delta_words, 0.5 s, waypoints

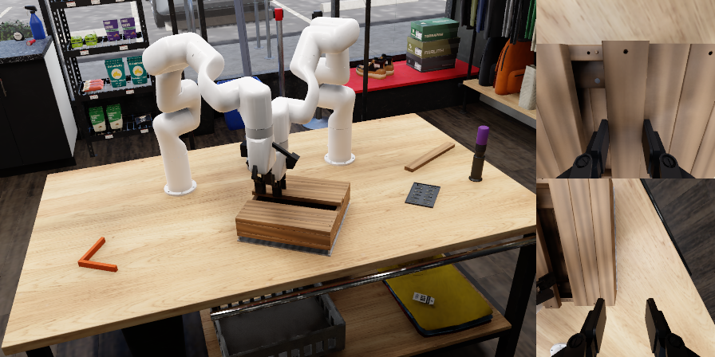R -55 691 1218, 0 100 0, -33 0 -94, 45. L -14 828 1417, 0 100 0, 33 0 94, 37. Camera 946, -3 49 87, 100 6 0

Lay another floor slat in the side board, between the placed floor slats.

R right 0 tipaway 0 L right 1 down 2 tipaway 0 close 37
